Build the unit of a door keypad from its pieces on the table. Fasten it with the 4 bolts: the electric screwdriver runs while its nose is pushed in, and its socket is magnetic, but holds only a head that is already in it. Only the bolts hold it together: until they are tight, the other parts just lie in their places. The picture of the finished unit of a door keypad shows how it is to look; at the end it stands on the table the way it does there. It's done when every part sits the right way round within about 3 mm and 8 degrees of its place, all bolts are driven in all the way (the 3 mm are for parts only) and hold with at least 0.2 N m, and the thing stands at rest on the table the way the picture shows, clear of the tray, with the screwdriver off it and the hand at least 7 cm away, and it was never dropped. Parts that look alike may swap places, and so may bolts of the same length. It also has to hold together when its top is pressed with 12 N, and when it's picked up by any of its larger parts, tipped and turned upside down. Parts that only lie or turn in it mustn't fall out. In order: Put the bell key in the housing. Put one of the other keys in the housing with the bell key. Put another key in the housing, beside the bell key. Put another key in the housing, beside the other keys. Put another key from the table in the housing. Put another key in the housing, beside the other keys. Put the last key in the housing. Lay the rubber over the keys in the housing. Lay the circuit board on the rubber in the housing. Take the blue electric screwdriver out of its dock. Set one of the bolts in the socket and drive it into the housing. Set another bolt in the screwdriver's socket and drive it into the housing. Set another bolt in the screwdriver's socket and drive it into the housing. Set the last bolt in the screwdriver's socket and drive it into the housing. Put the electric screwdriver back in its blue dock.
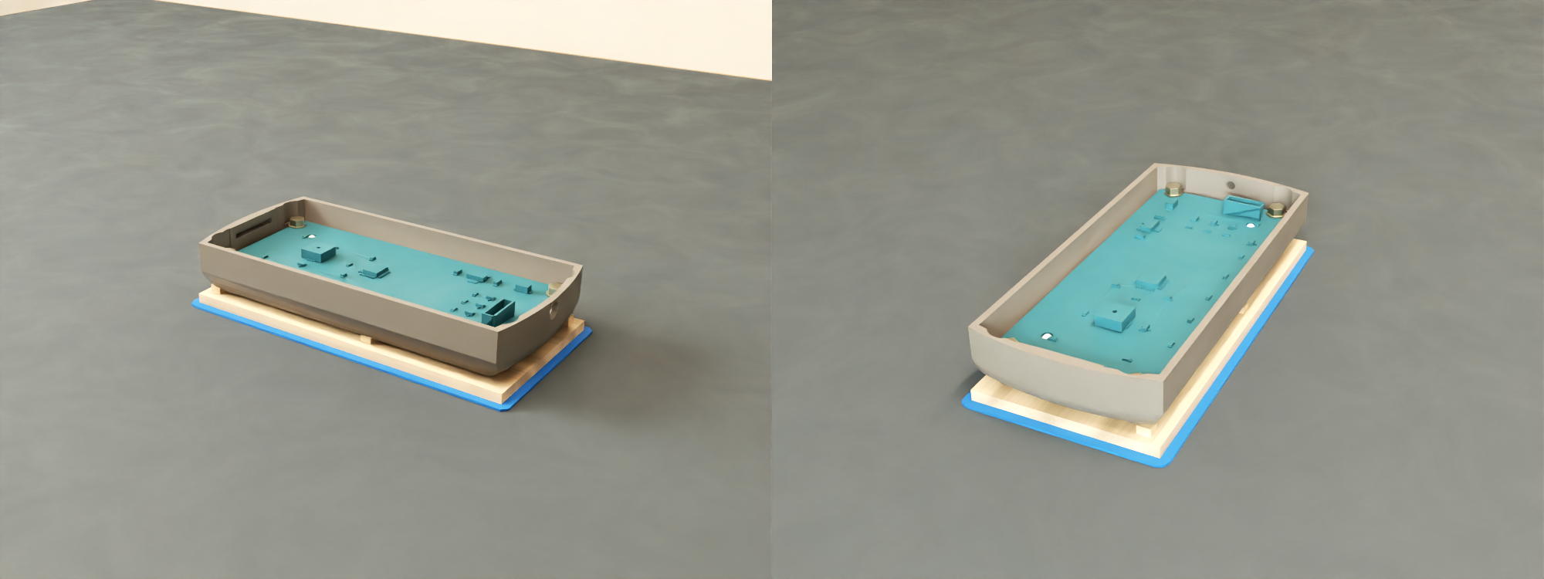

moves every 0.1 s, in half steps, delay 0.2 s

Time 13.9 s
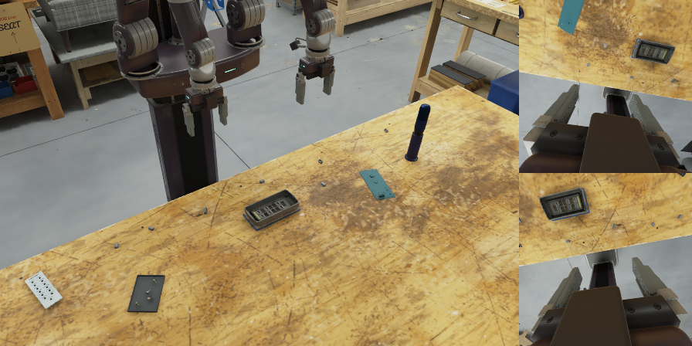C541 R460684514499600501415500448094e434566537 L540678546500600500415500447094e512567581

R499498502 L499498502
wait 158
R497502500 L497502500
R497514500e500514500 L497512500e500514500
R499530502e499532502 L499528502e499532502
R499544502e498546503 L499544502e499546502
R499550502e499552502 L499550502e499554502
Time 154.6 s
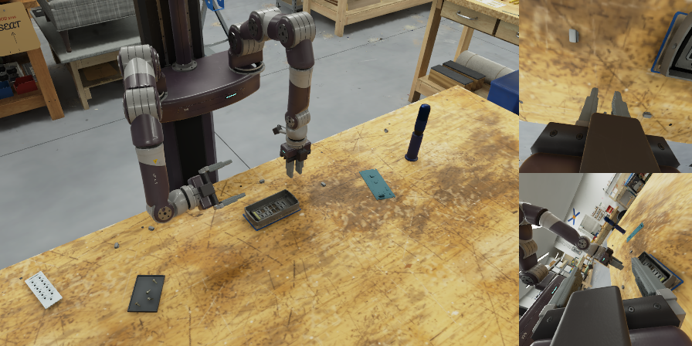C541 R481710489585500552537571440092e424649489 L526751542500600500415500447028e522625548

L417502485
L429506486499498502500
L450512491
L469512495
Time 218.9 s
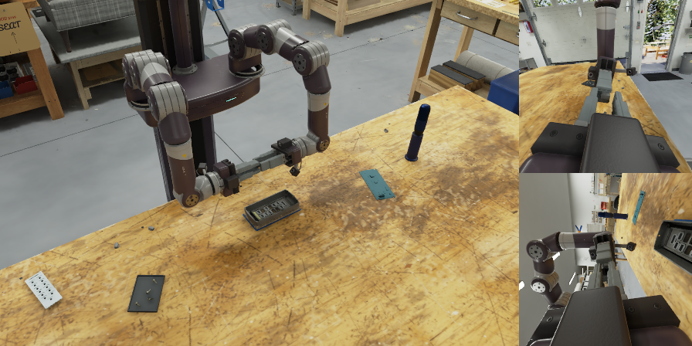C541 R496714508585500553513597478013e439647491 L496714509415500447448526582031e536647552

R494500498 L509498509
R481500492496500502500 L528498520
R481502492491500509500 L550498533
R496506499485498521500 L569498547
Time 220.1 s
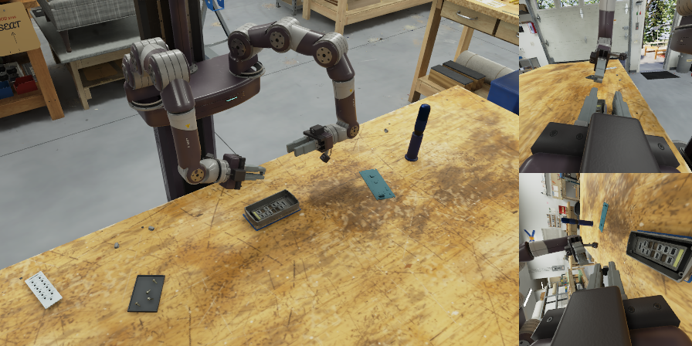C541 R500718504582540541481586454013e441629498 L523714526416500446448526582030e553649570

R517508456476522517500
R517508453474522516500
R513510451474524516500
R509510450476524517500
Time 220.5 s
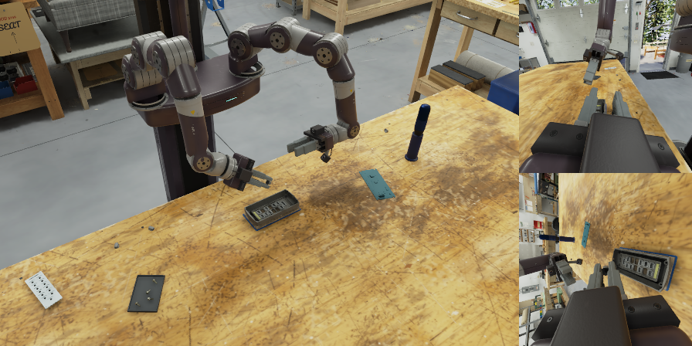C541 R505721494580558517460572443013e444623504 L523714526415500447448526582030e553650570

R505512449476524517500
R501512447476522517500
R498512447476522517500
R493512451478522521500
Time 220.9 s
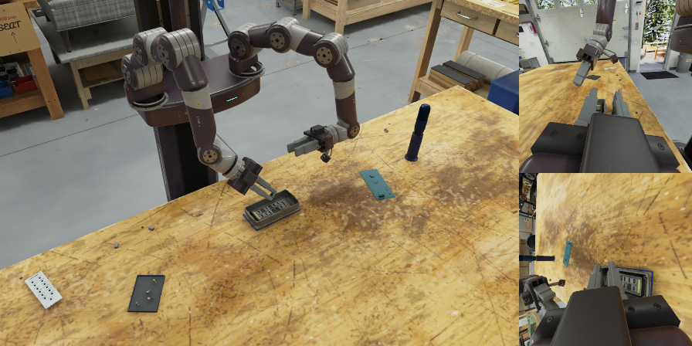C541 R507723485574567496444557440013e447620508 L523714526415500447448526582030e553650570

R487514456481520526500
R481514464486516530500
R481514479491514530500
R484516496496510534500
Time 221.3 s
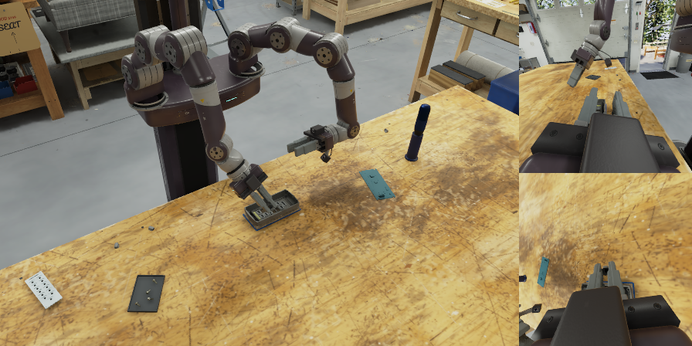C541 R505727473558577473426535442013e451620511 L523714526415500447448526582030e553650570

R490518517504506535500
R501520540510504534500e522516535
R508522557514502532500e522526541
R510522569516502533500
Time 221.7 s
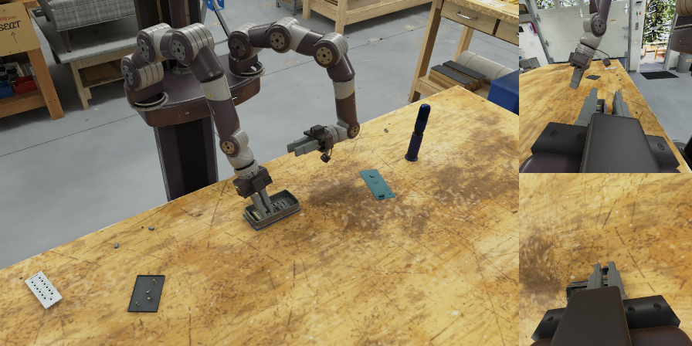C541 R503731474536589470417516447013e455620516 L523714526415500447448526582030e553650570

R512520573517500532500
R510524571522498528500
R509528570527496524500
R505526565530496519500
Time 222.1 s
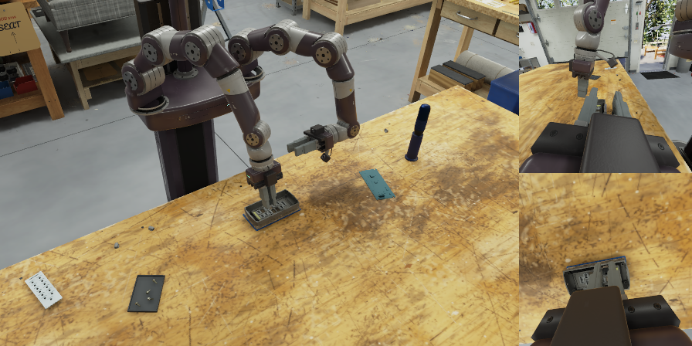C541 R505736488513597481414501449013e461624524 L523714526415500447448526582030e552650570

R503526551527498514500
R501532530
R501528513
R498516503
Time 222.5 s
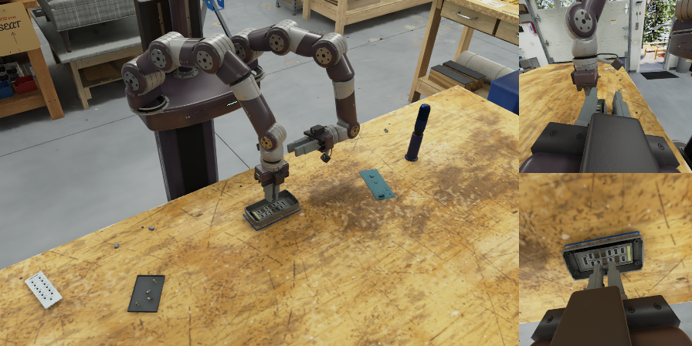C541 R506741500500600499415499447013e467631525 L523714526415500447448526582030e552650570

hold
hold
R497498500
hold
